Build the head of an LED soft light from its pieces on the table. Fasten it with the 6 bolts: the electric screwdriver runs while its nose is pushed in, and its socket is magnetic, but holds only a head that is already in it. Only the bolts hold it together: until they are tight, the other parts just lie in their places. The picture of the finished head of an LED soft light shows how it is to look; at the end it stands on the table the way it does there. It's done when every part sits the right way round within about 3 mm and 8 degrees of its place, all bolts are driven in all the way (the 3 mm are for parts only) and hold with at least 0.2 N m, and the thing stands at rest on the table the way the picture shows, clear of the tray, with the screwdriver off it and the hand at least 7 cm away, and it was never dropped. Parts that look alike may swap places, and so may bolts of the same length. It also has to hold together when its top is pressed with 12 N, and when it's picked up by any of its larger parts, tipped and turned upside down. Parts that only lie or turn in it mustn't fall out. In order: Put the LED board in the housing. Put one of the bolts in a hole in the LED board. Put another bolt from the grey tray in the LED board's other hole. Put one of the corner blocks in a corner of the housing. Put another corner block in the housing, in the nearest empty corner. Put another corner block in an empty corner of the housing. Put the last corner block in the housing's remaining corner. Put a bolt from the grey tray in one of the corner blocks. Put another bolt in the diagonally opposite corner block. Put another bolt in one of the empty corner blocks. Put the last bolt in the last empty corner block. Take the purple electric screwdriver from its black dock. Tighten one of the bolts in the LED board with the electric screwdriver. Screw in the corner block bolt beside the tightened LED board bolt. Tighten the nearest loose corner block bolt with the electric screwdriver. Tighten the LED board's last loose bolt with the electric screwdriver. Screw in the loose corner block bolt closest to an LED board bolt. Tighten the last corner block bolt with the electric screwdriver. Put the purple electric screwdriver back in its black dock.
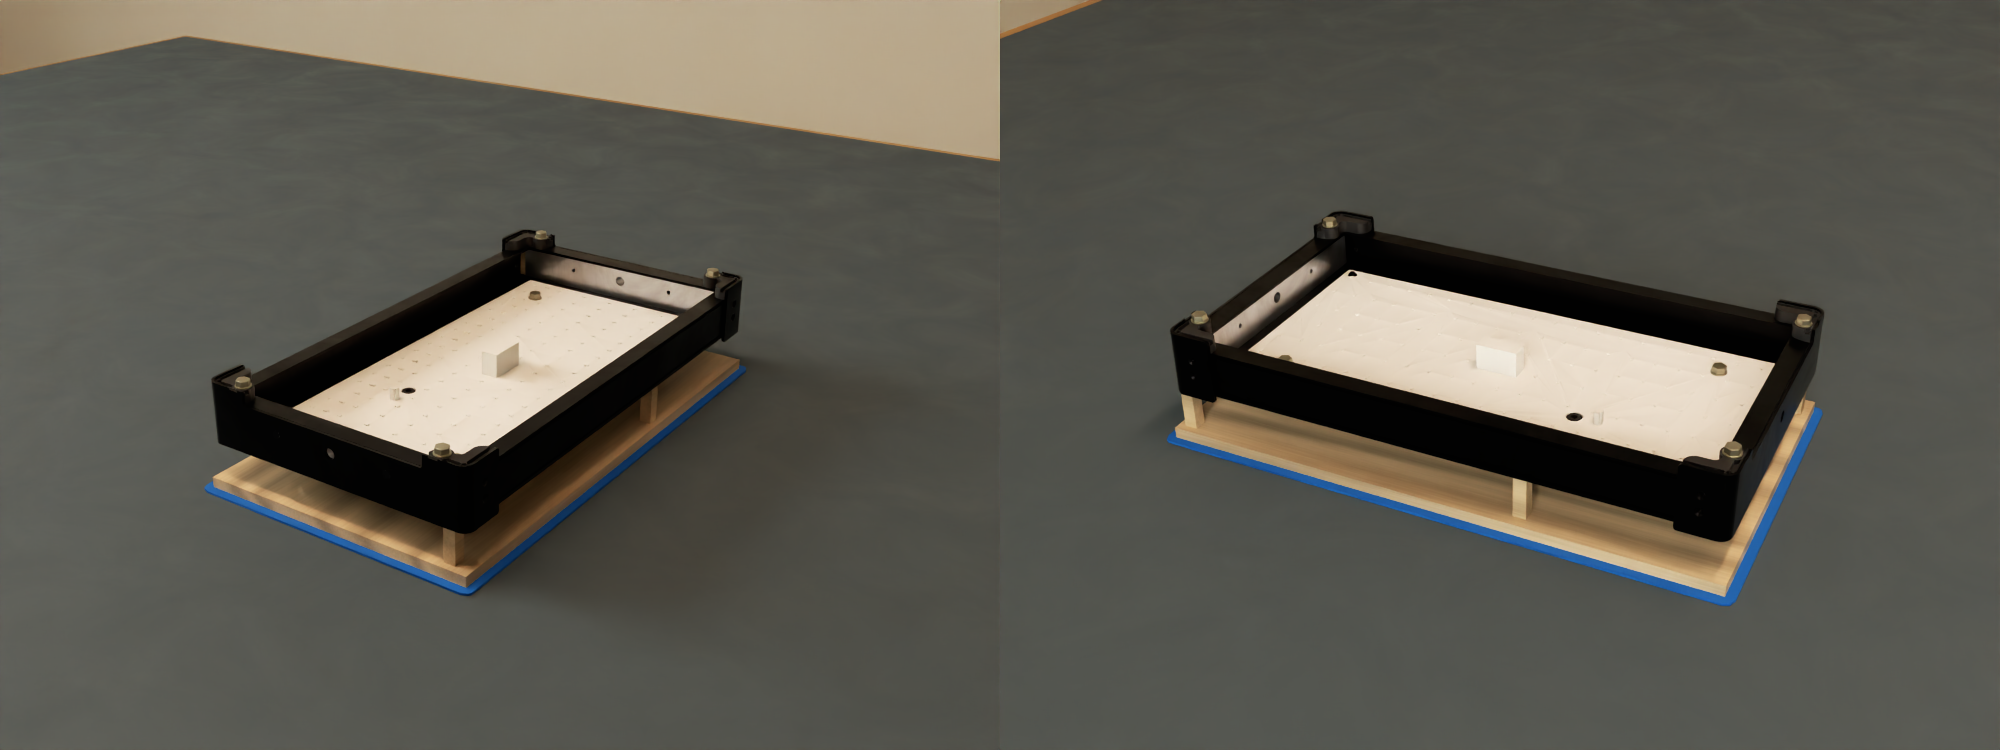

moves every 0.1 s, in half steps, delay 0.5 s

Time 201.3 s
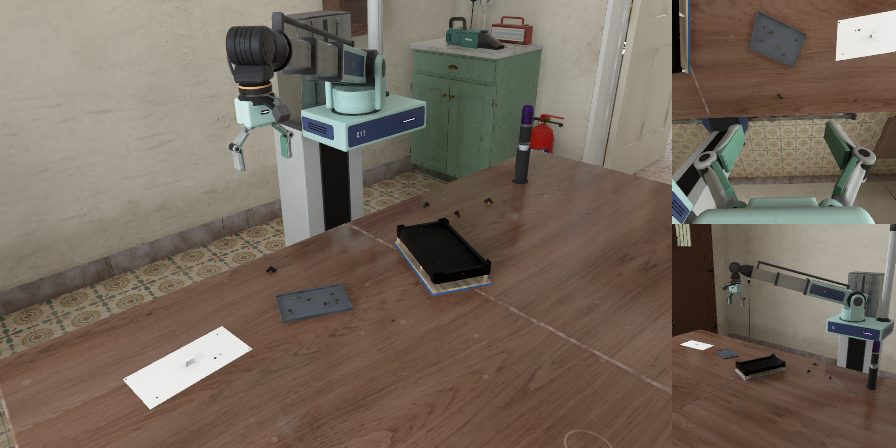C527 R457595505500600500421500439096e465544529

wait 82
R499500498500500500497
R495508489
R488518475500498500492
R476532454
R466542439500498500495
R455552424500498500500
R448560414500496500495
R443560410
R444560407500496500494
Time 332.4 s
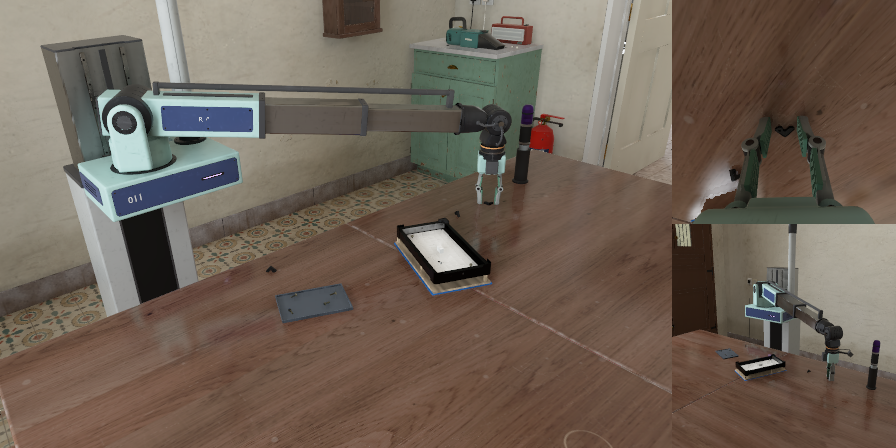C527 R599663600500600500598500479034e574604597

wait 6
R498500501
R498500501500500500466
hold
hold
hold
R500500500
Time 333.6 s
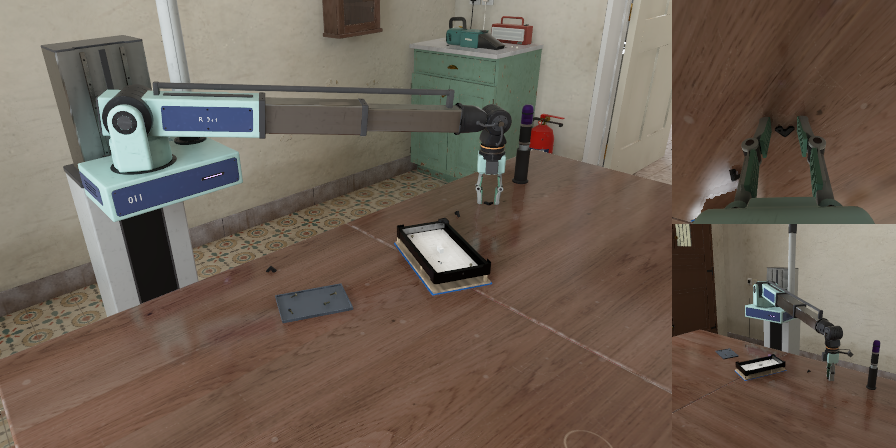C527 R599663600500600500598500479034e574604597

hold
hold
hold
hold
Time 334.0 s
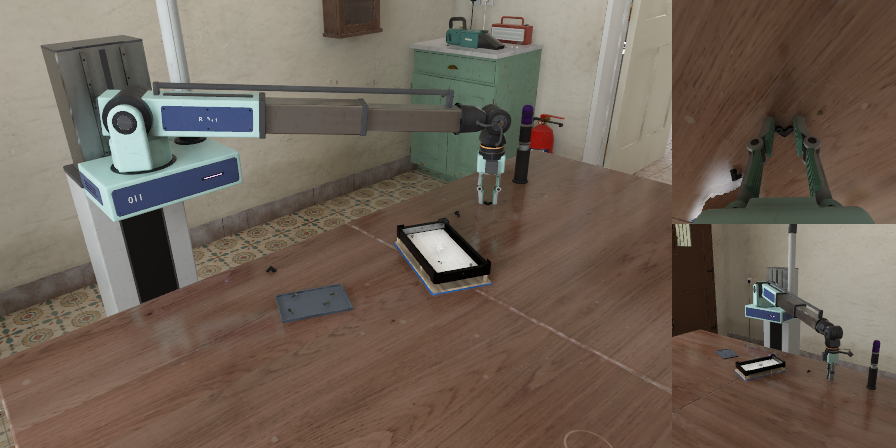C527 R599663600500600500598500479025e574603597

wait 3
R500488500
R502470499
R489454490500510500500
R469448473500526500500
R443450452500546500500
R426456434500562500500
R414464424500572500500
R408466420500576500500
R407466418501578502500
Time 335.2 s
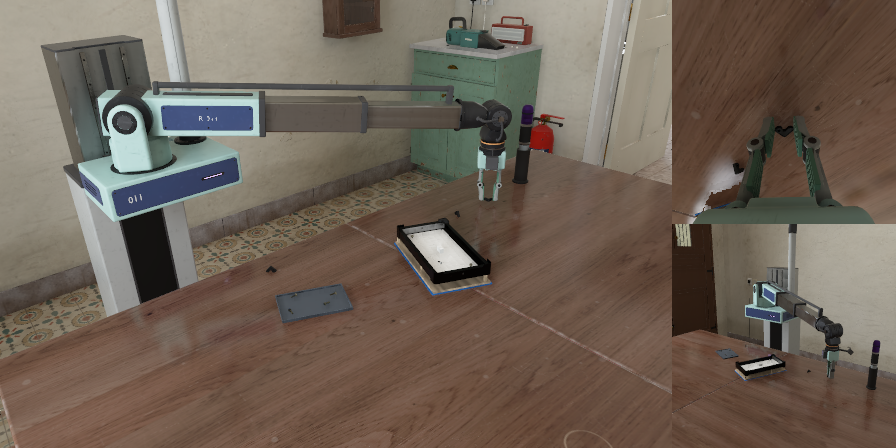C527 R598658600500600500597500477025e572598596

R407466418501578502500
R409472417499580503500
R409476417498580501500
R411482416498580501500
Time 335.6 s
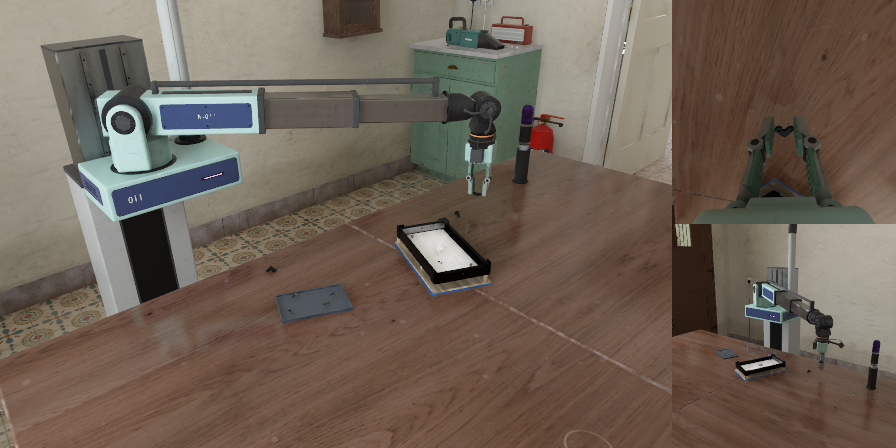C527 R585650588501600500582500443025e558591585

R412488418500580500500
R414494417500580500500
R411498416500582500500
R414500417500578500500
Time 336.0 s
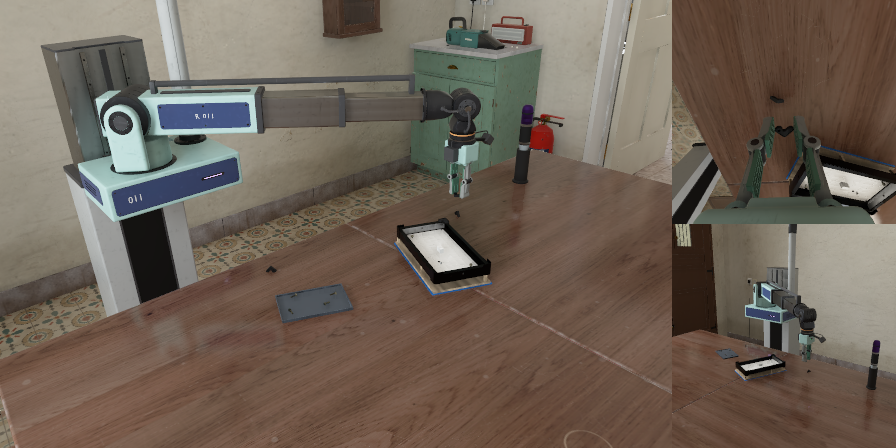C527 R569645574500600501546500411025e542587572

R416500418500574500500
R427500426499566503500
R439500438499558503500
R454506455498542501500
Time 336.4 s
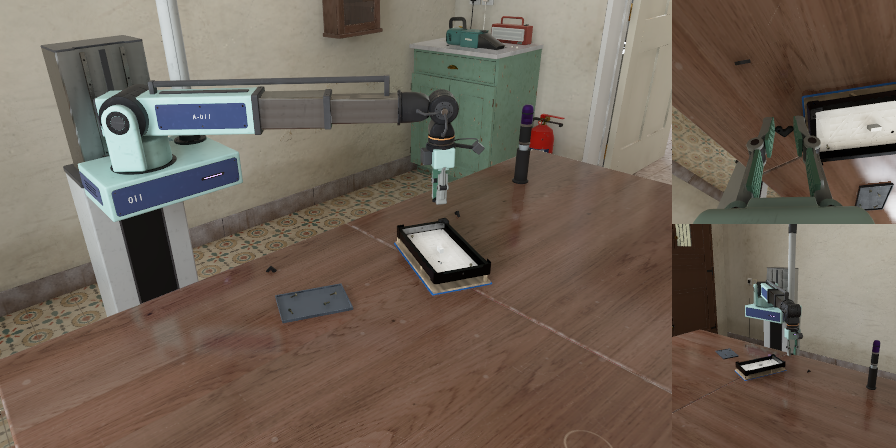C527 R553643559501600500500500400025e526585560

R470514475500526500500
R485516487500512500500
R496512495
hold
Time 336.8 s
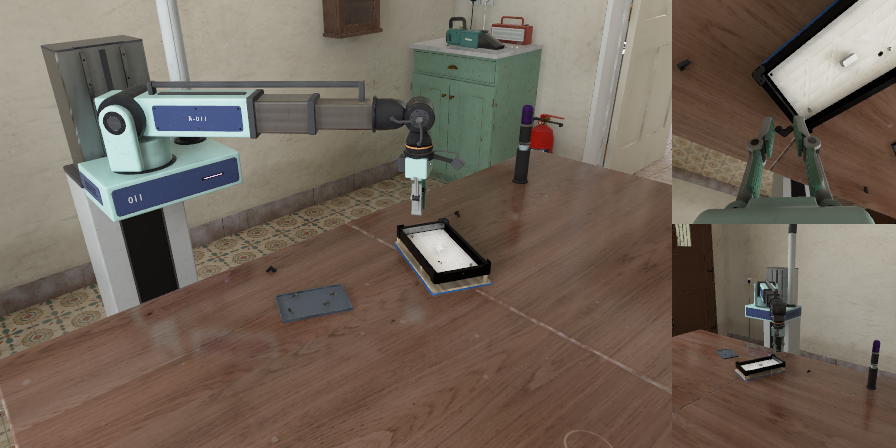C527 R539643546500600500457501410025e513585549

hold
hold
hold
hold
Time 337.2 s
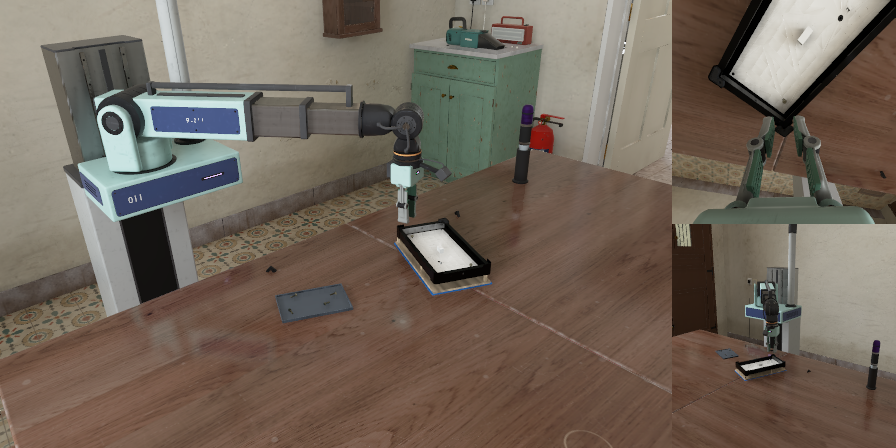C527 R534645541500600500443500418025e509587546

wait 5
R501504502
R499508503500498500500
R499510503
R499510503500496500500
R499510503500496500500
R499512503500496500500
R500514500500496500500
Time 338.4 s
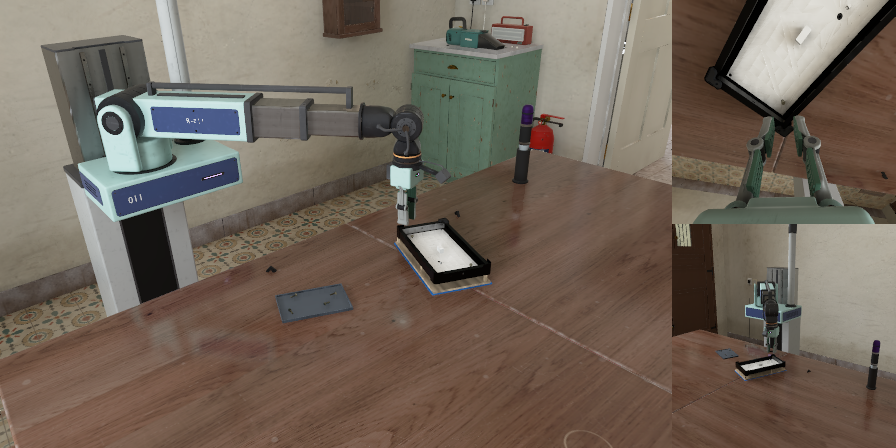C527 R534646541500600500443500418025e509588546

R500514500500496500500
R502512499
R501512502
R501510502
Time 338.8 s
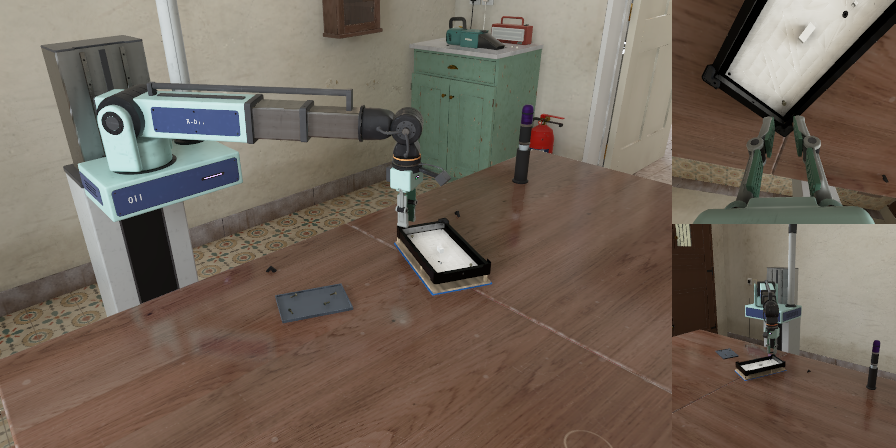C527 R534647542500600500445500416025e509589546

R499510503
hold
R500506500
R499504498
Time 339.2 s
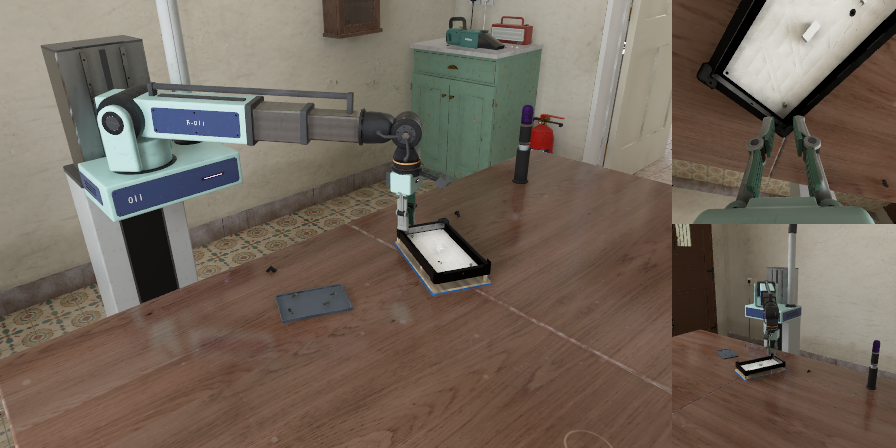C527 R534650542500600500447500415025e509591546

R499504498
hold
hold
hold
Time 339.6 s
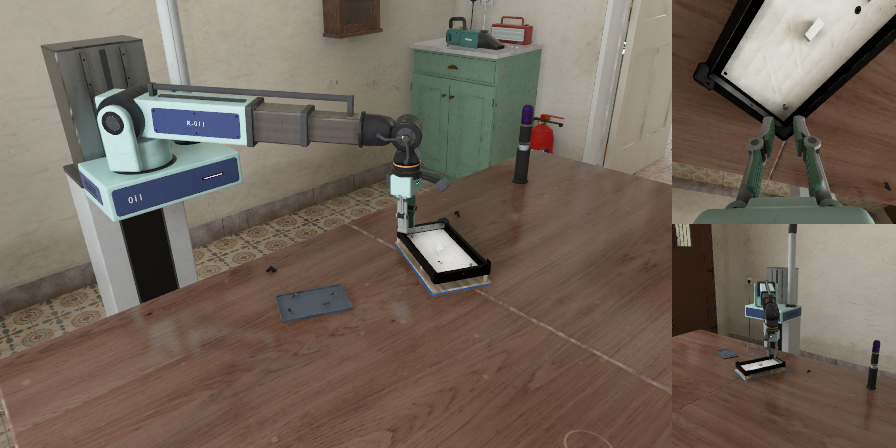C527 R534651542500600500447500415025e509593546

hold
R500502500
hold
R500502500500500500515
R500502500500500500507
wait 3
R504500498500502500500
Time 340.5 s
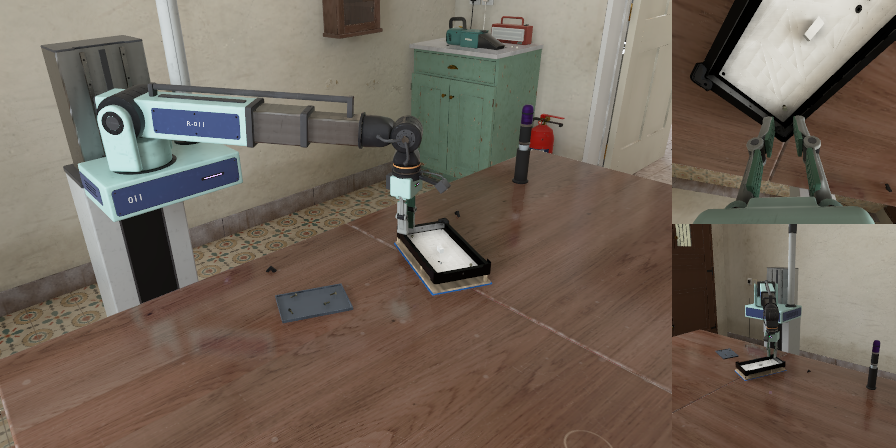C527 R534652542500600500447500415025e509593546

R507500497500504500500
R513500494500506500500
R514500491500508500500
R512500492
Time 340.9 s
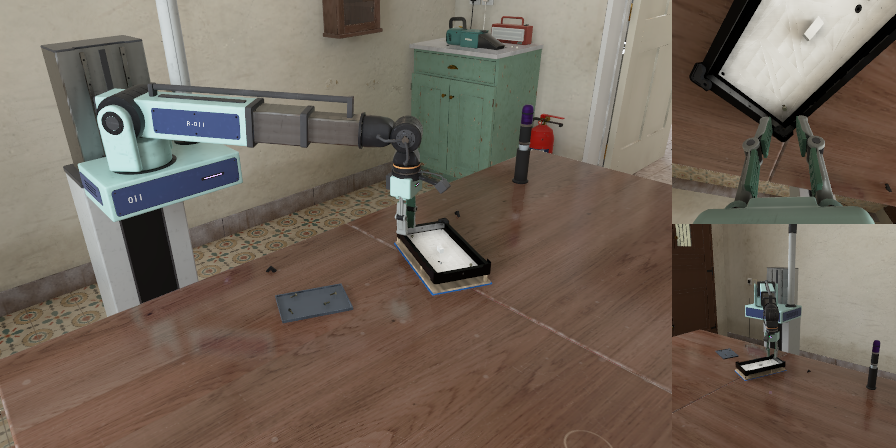C527 R534652542500600500447500415032e509593546

R506500495500504500500
hold
hold
R500500500500500500476
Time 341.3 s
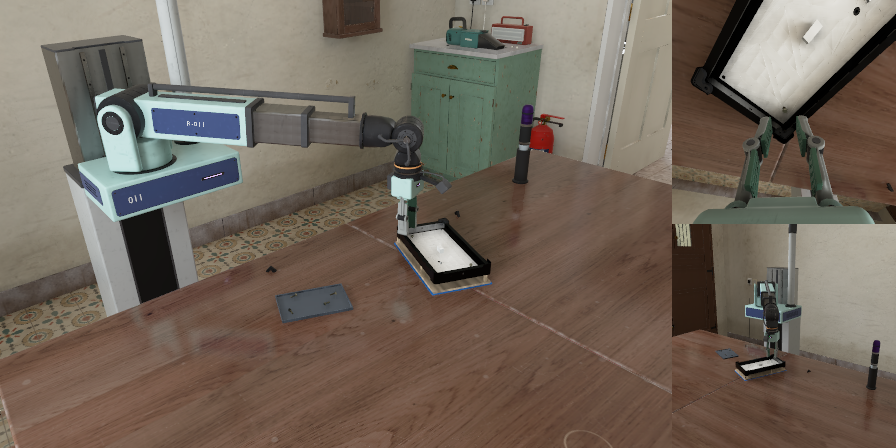C527 R535652541500600500445500417032e511593546

hold
hold
hold
hold
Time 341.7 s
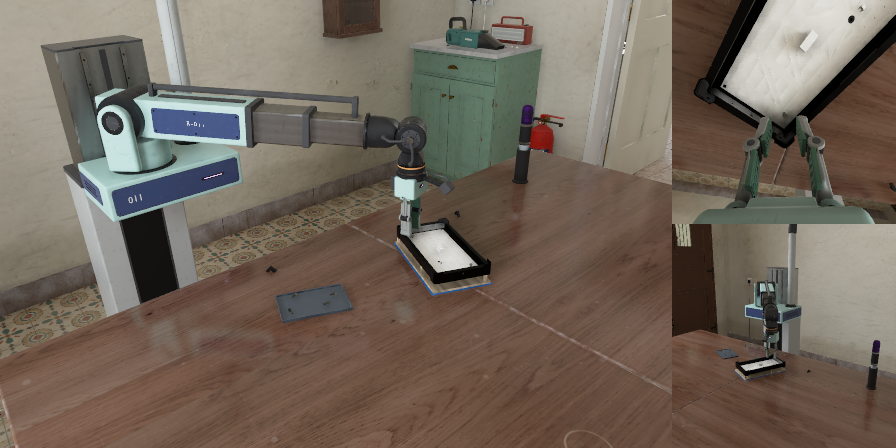C527 R536652540500600500443500418032e512593545

hold
hold
hold
hold
hold
